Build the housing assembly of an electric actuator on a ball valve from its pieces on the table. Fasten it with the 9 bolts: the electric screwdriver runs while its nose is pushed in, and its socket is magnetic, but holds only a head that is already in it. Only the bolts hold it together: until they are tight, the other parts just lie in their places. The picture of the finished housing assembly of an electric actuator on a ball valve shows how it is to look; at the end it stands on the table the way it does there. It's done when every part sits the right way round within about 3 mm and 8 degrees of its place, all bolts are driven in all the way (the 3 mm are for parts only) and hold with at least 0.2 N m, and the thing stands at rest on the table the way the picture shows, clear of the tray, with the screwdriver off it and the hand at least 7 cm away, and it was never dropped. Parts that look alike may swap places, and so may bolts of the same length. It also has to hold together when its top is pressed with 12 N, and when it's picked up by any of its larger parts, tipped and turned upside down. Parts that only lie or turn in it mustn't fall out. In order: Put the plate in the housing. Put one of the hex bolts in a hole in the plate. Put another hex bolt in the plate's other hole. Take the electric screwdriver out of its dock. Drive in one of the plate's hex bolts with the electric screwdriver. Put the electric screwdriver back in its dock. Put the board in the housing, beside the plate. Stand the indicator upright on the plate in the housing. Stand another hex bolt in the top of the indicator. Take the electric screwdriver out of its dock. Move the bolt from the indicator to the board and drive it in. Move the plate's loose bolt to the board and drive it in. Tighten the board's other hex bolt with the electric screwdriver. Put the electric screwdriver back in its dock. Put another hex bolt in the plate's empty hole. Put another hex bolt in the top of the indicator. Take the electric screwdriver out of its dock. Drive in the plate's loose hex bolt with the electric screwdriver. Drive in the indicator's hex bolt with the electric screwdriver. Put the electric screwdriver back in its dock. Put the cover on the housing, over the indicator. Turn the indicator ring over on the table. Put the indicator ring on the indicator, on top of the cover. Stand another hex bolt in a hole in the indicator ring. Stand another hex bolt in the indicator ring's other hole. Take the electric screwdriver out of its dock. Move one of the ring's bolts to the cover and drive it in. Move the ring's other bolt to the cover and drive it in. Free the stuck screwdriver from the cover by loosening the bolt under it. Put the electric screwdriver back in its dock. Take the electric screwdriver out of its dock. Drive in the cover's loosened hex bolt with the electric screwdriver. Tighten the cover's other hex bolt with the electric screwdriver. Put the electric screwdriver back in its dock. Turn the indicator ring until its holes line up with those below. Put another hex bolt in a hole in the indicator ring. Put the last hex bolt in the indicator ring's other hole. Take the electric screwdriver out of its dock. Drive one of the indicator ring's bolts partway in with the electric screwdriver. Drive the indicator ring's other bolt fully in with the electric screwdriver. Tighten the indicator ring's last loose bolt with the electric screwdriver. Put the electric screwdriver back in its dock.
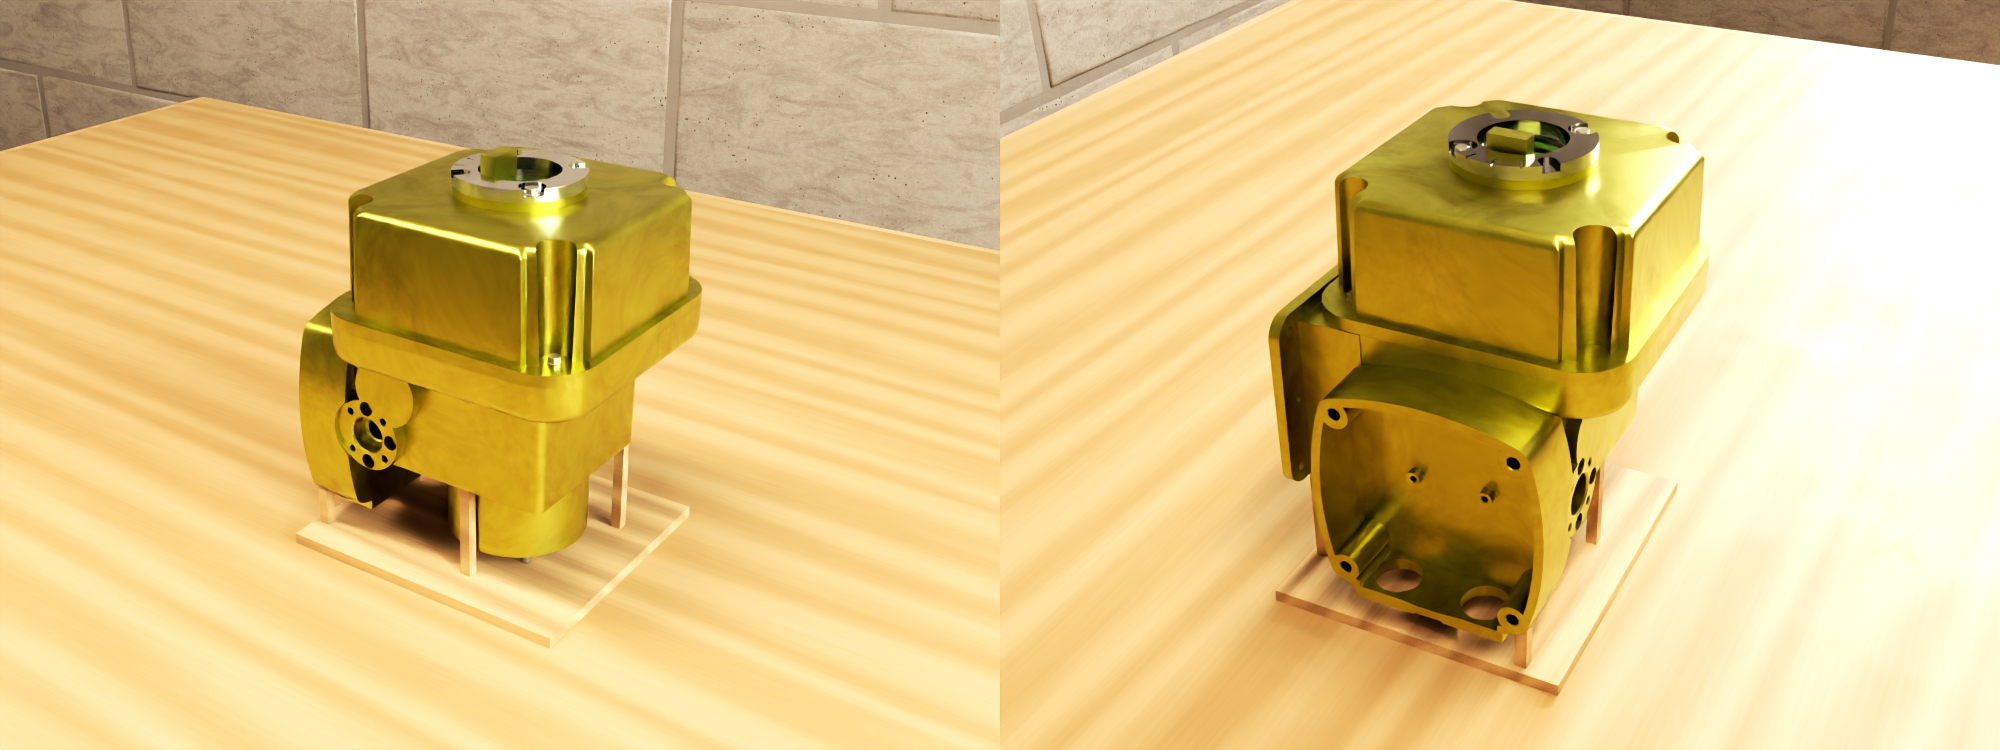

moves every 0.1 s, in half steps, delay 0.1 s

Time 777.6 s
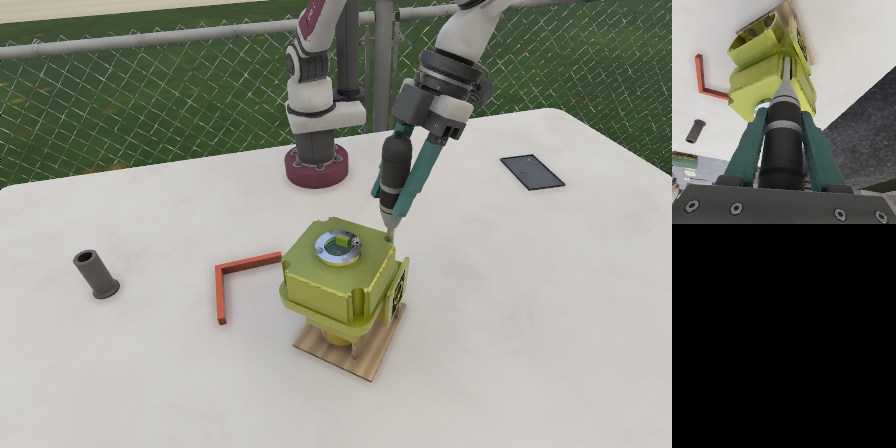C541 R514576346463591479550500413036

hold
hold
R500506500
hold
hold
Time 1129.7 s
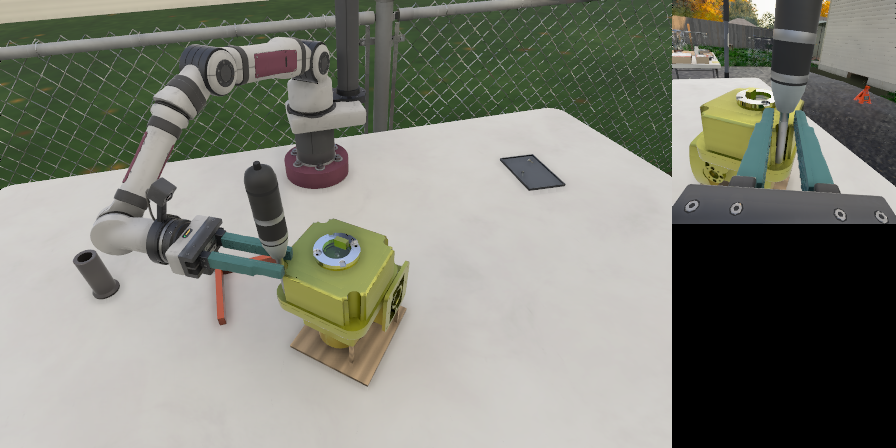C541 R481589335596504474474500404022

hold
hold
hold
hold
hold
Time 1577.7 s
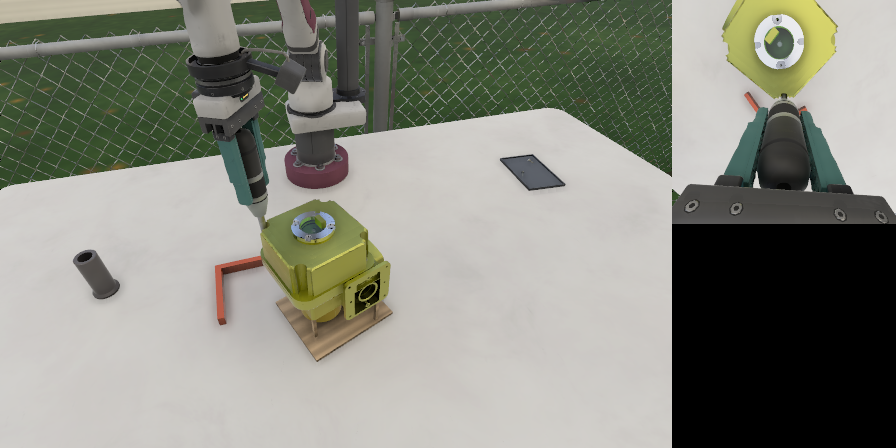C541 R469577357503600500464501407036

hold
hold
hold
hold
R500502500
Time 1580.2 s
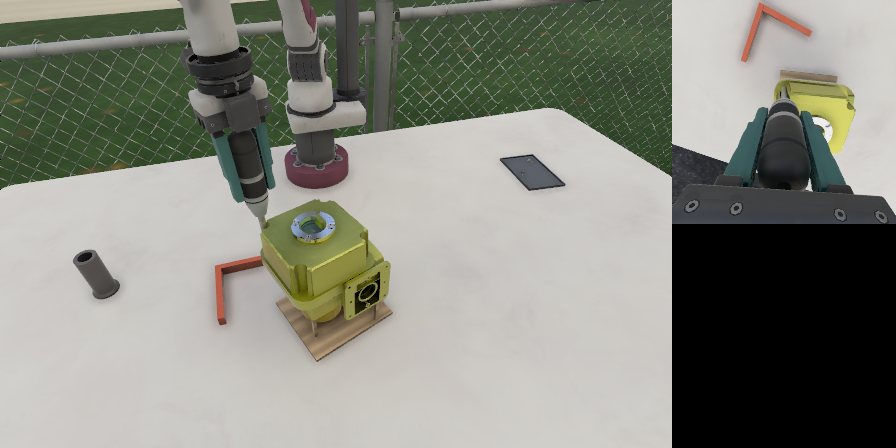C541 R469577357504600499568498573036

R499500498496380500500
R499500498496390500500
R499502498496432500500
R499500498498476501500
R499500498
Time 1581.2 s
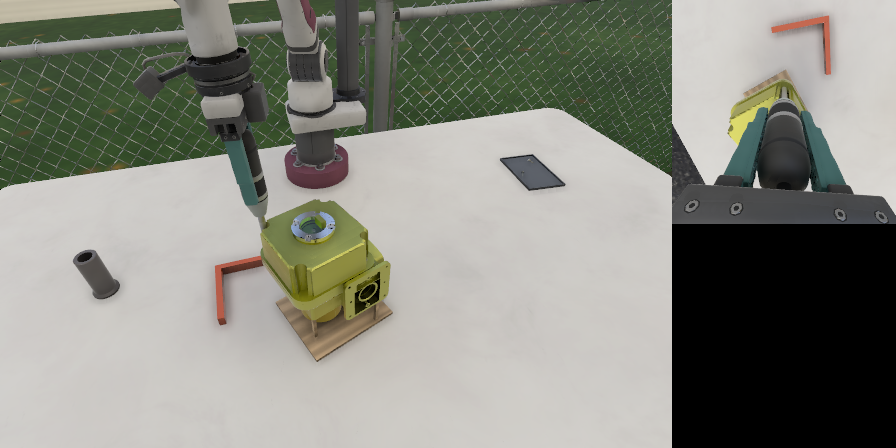C541 R469577357505600500501500600036

hold
R500498500
hold
R499500498
R499498498
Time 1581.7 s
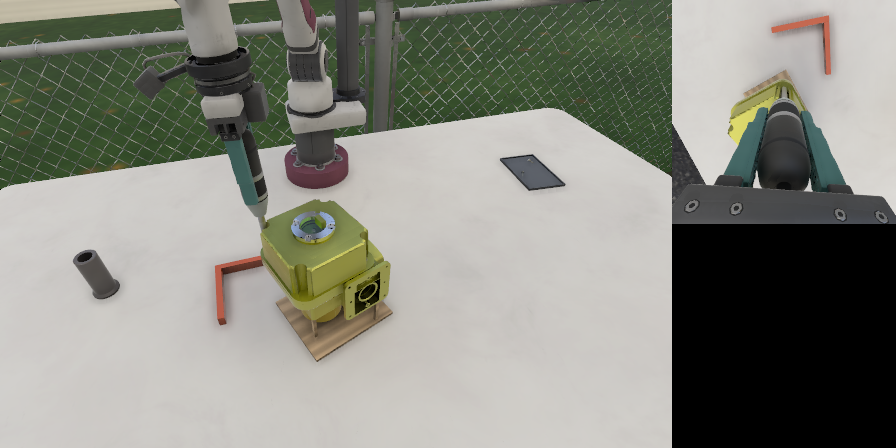C541 R469577357505600500501500600036

hold
hold
R500502500
R500500500
hold
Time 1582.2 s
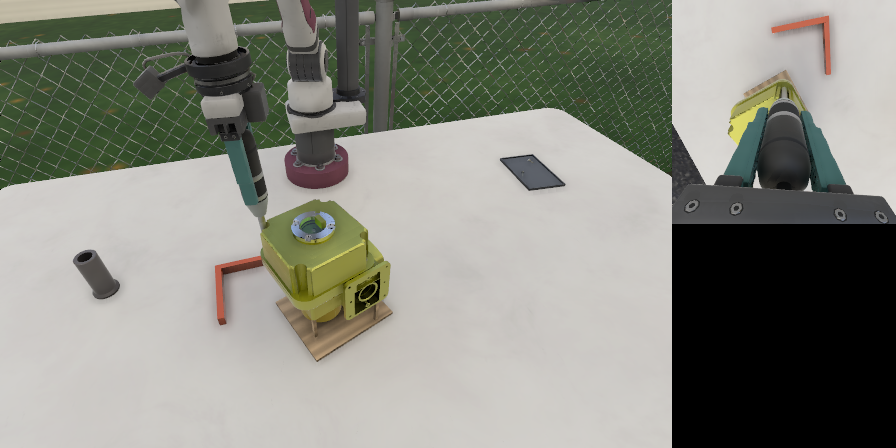C541 R469577357505600500501500600036

hold
hold
hold
hold
hold
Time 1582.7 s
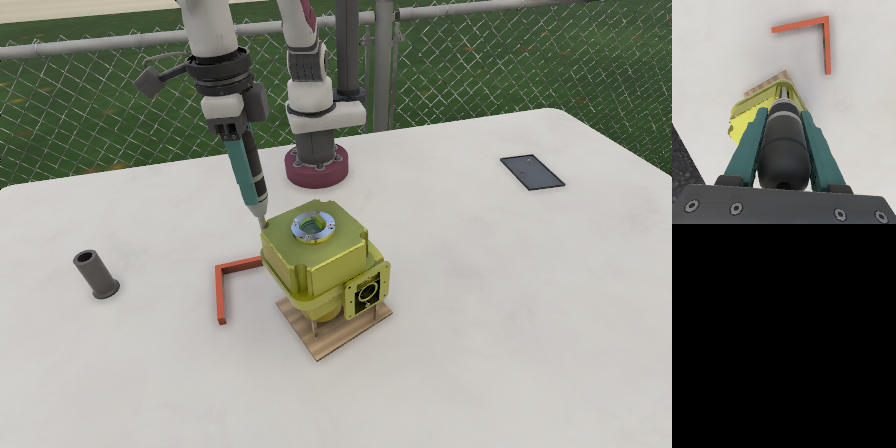C541 R469577357505600500501500600036

hold
hold
hold
hold
hold
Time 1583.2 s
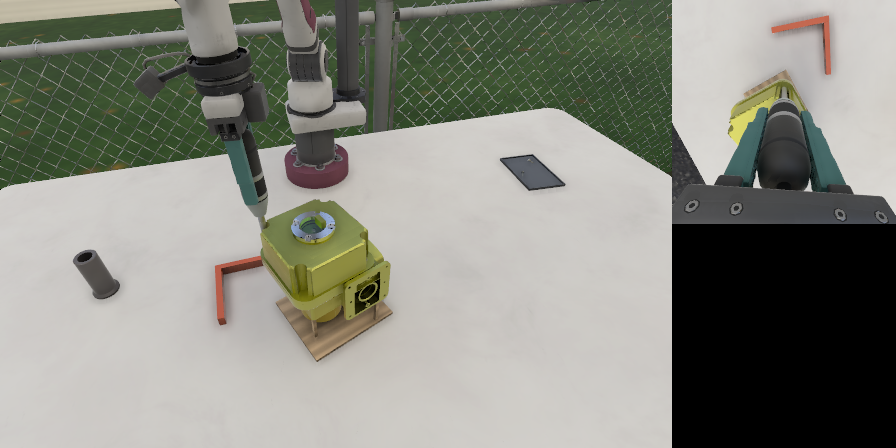C541 R469577357505600500501500600036

hold
hold
hold
hold
hold
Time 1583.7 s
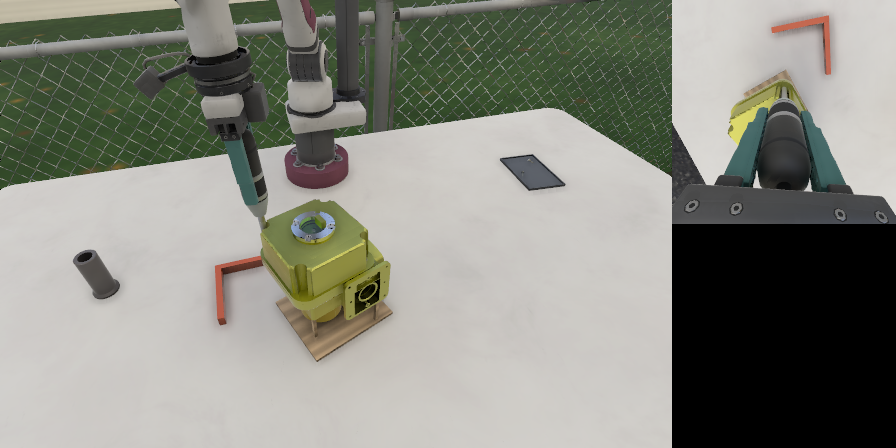C541 R469577357505600500501500600035

hold
hold
hold
hold
hold
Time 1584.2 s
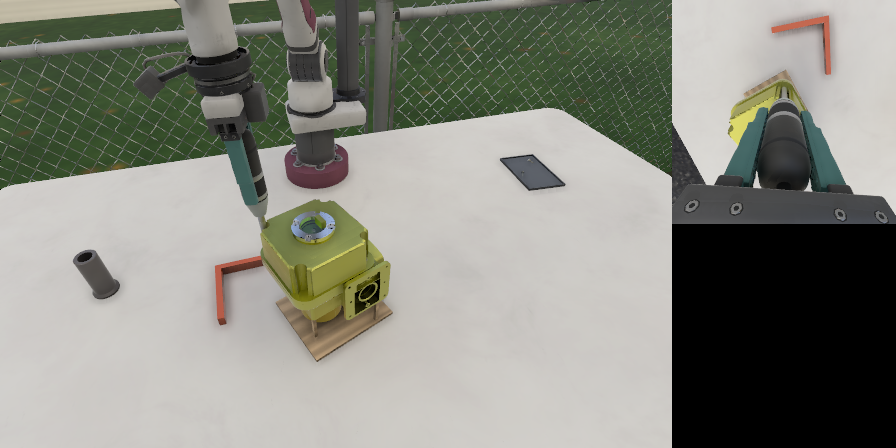C541 R469577357505600500501500600035

hold
hold
hold
hold
hold
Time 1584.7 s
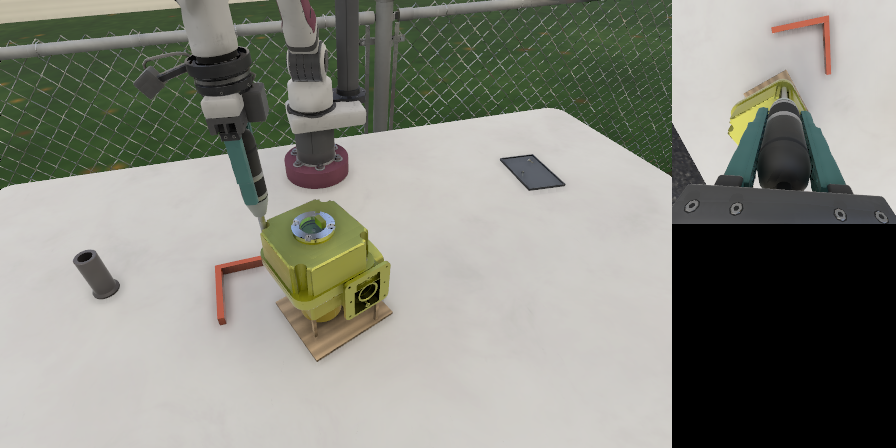C541 R469577357505600500501500600035

hold
hold
R499500498498500501521
hold
hold
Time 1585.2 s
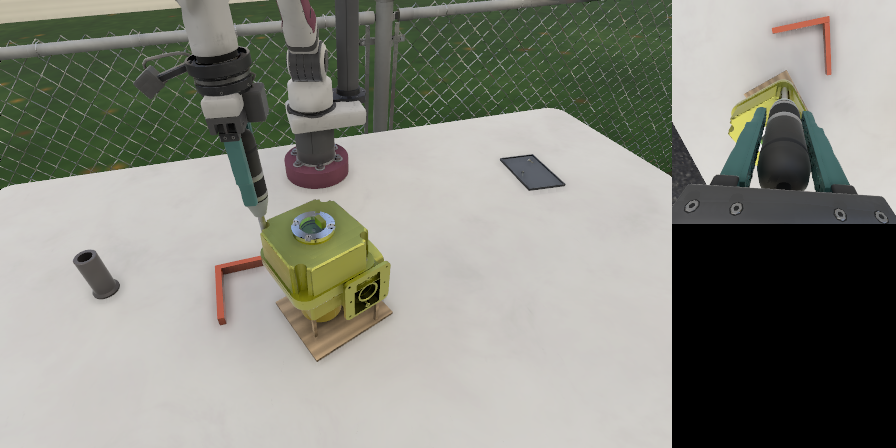C541 R469577357504600499501501600054

hold
hold
hold
hold
hold
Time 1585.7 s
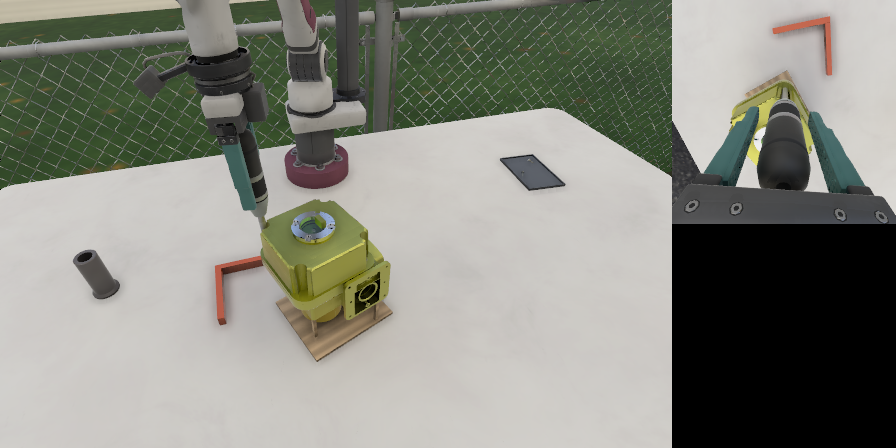C541 R469577357504600499501501600056

hold
hold
hold
hold
hold
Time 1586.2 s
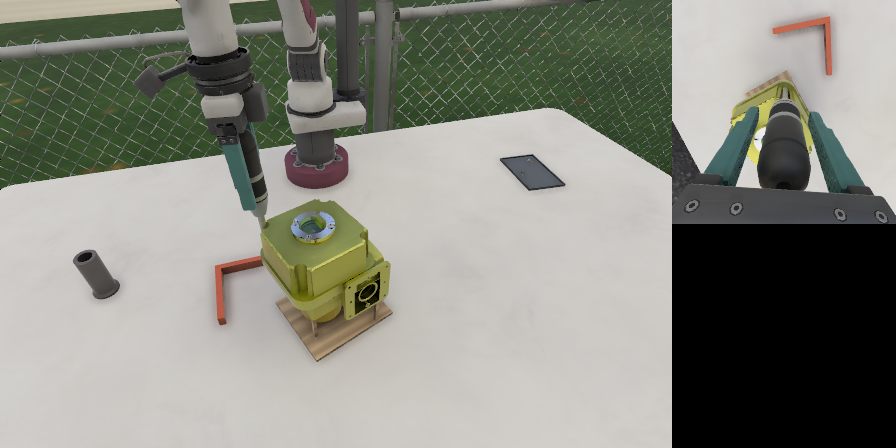C541 R469577357504600499501501600056

R500496500
R500494500
R496492500
R488492502
R480494502
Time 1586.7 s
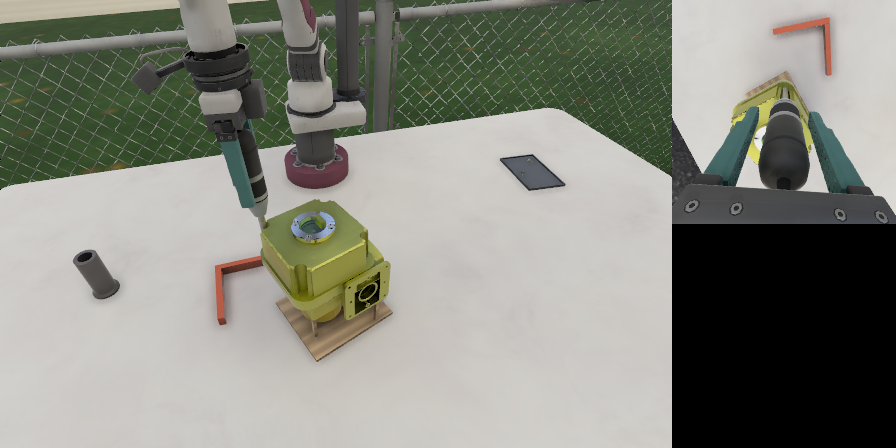C541 R468575357504600499501501600056

R473498501
R469500501
R467498502
R467498502
R467500502
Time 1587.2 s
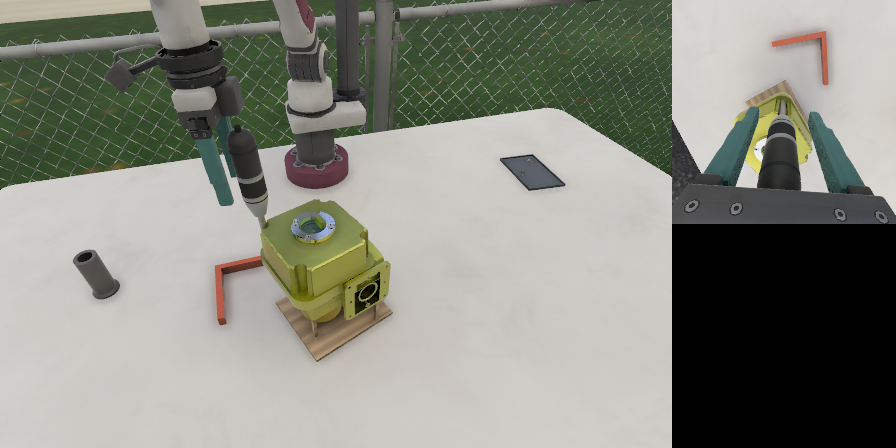C541 R460575357505600499501501600056

R469502501
R470502500500500500500
R477500499
R483500498
R490500499
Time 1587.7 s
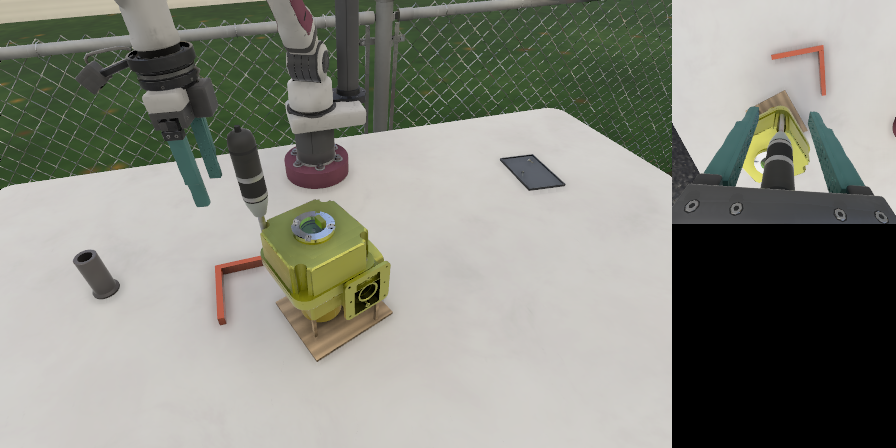C541 R453575357505600499501501600056

hold
hold
hold
hold
hold
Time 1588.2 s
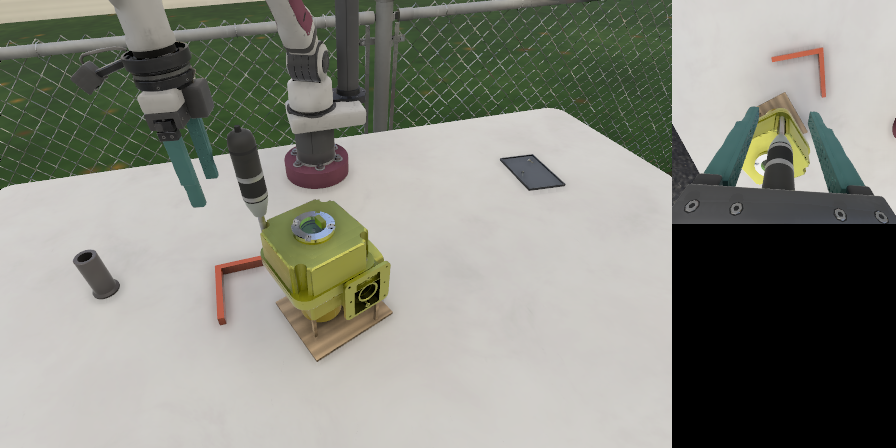C541 R453575357505600499501501600056

hold
hold
hold
hold
hold
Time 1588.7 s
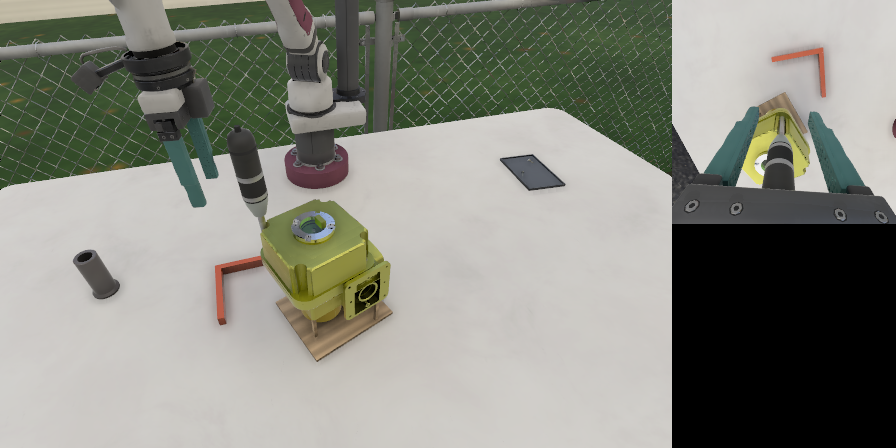C541 R453575357505600499501501600056

hold
hold
hold
hold
hold
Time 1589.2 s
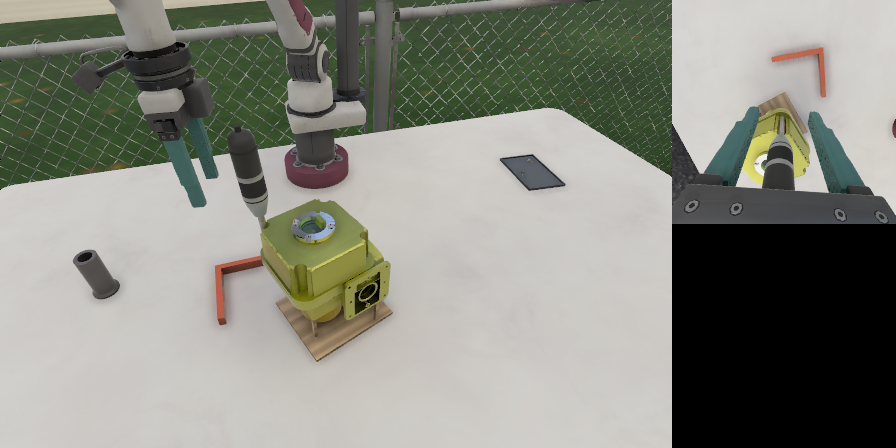C541 R453575357505600499501501600056

hold
hold
hold
hold
hold
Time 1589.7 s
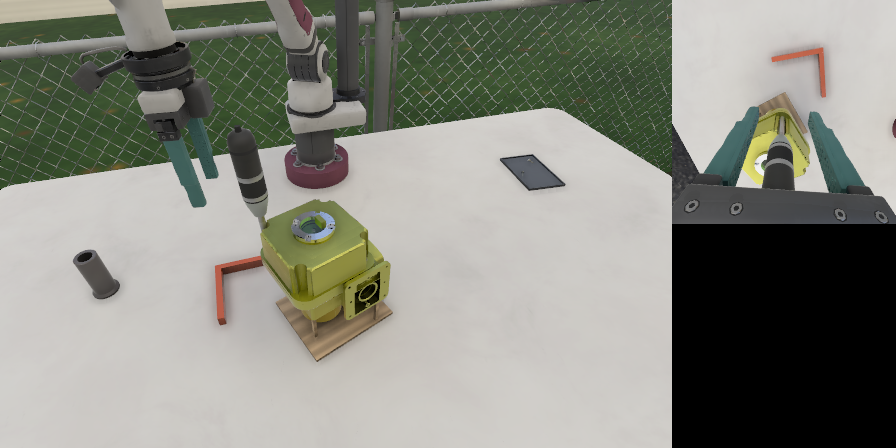C541 R453575357505600499501501600056

hold
hold
hold
hold
hold
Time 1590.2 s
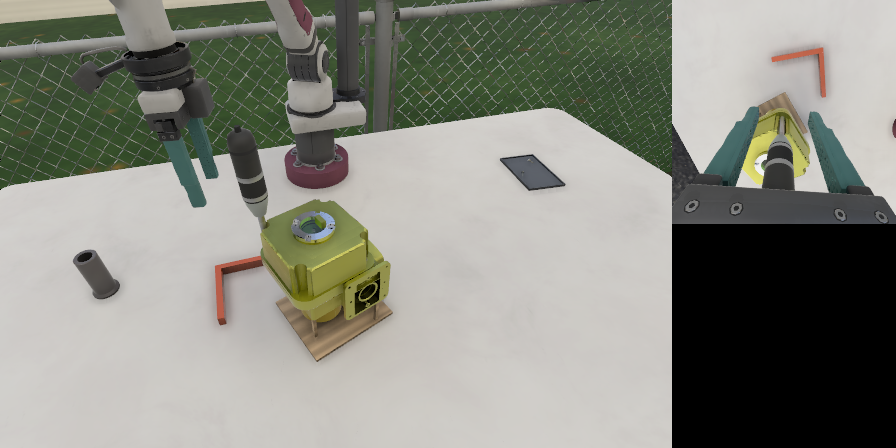C541 R453575357505600499501501600056

hold
hold
hold
hold
hold
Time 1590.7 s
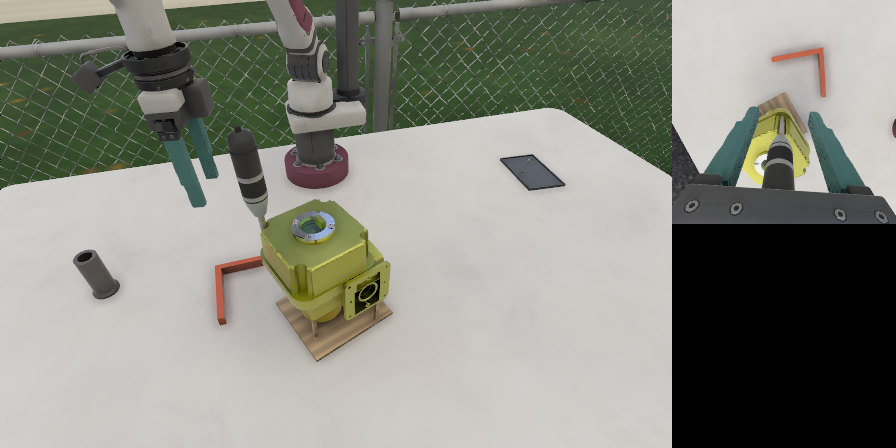C541 R453575357505600499501501600056

hold
hold
hold
hold
hold
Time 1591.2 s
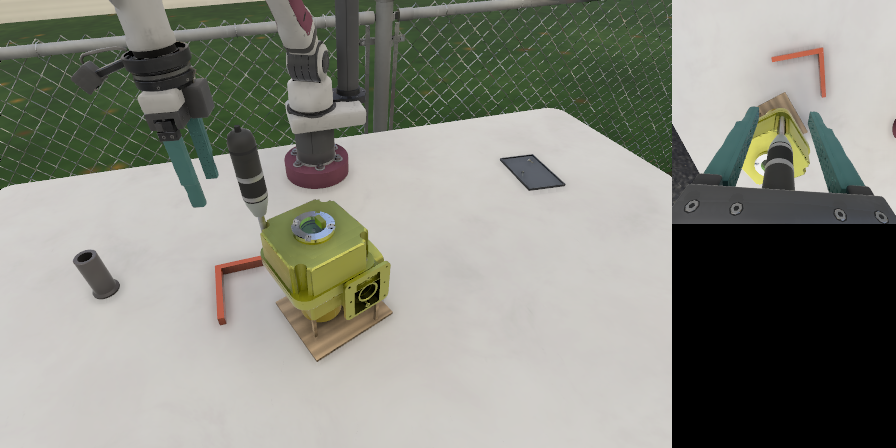C541 R453575357505600499501501600056

hold
hold
hold
hold
hold
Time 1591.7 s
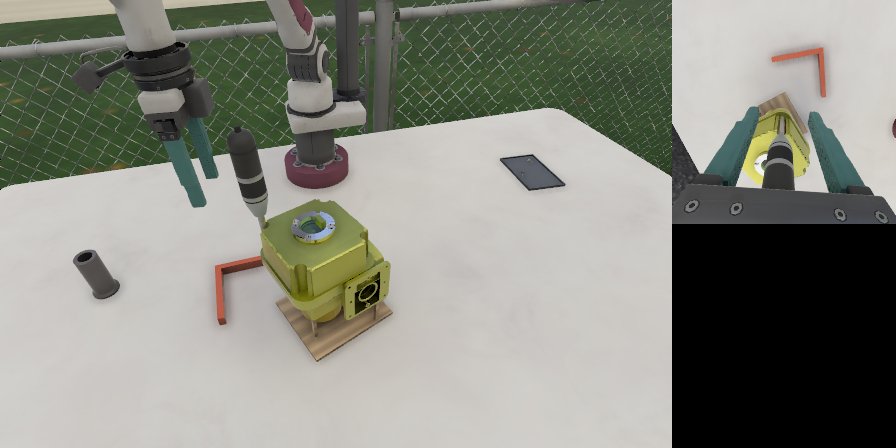C541 R453575357505600499501501600056

hold
hold
hold
hold
hold
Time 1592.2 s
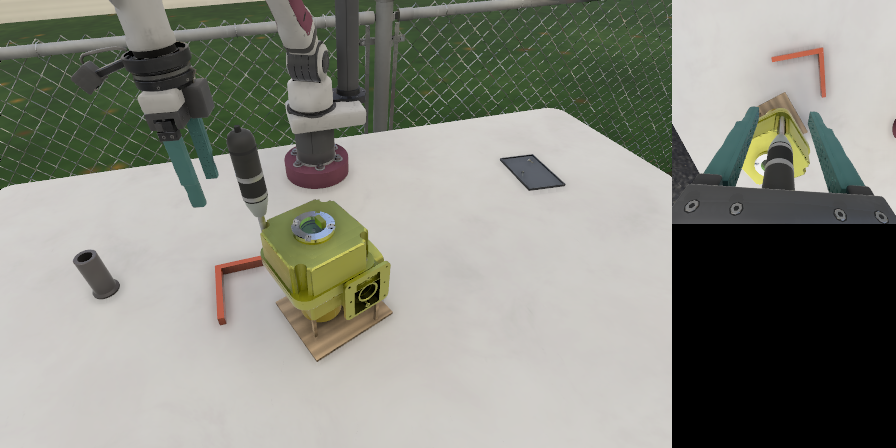C541 R453575357505600499501501600056

hold
hold
hold
hold
hold
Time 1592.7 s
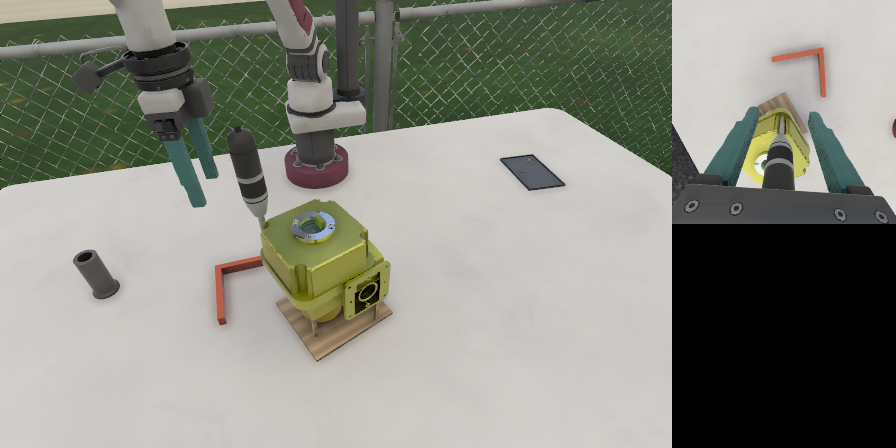C541 R453575357505600499501501600056

R501498502500508500500
R506496506502518499500
R513490511501534497500
R519484515501548497500
R524480519501562497500
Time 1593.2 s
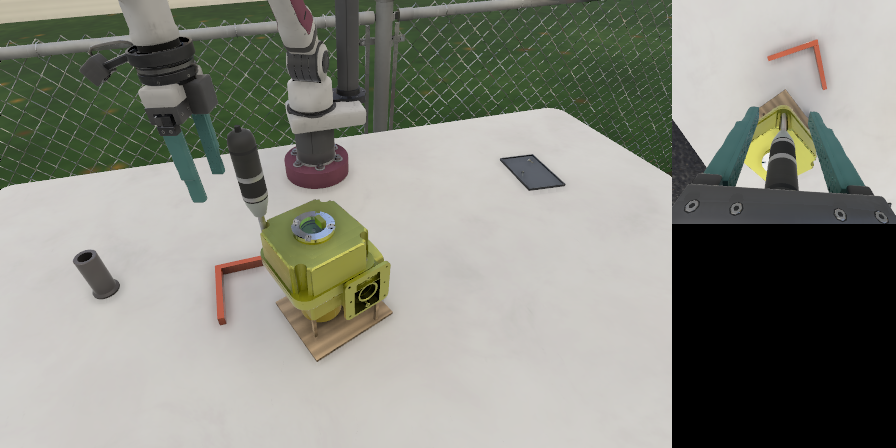C541 R455573359506600498524500597056

R527478520502572495500
R529476521503576494500
R531476520504576495500
R531478520506576494500
R531480520505576493500
